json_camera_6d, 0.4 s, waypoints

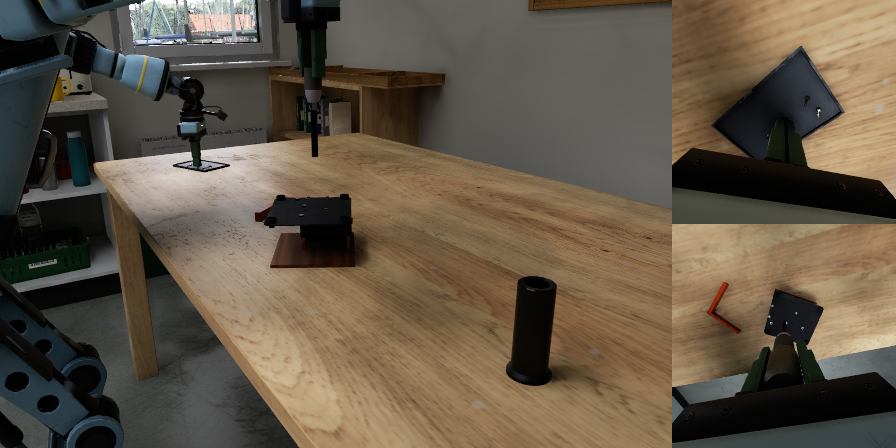R -39 -254 932, 2 95 31, 49 26 -83, 35. L -411 -183 1679, 2 95 31, -1 31 -95, 2. Base. Camera 356, -2 -95 -31
{"right": {"position": [-0.039, -0.254, 0.932], "rotation": [0.870, -0.168, 0.464, 0.493, 0.263, -0.829], "gripper": 0.035}, "left": {"position": [-0.411, -0.183, 1.679], "rotation": [1.000, -0.020, -0.013, -0.006, 0.309, -0.951], "gripper": 0.002}, "base": [0.000, 0.000, 0.000]}

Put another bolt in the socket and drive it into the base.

{"right": {"position": [-0.039, -0.254, 0.931], "rotation": [0.870, -0.168, 0.463, 0.493, 0.263, -0.830], "gripper": 0.000}, "left": {"position": [-0.411, -0.184, 1.678], "rotation": [1.000, -0.020, -0.013, -0.006, 0.309, -0.951], "gripper": 0.012}, "base": [0.000, 0.000, 0.000]}
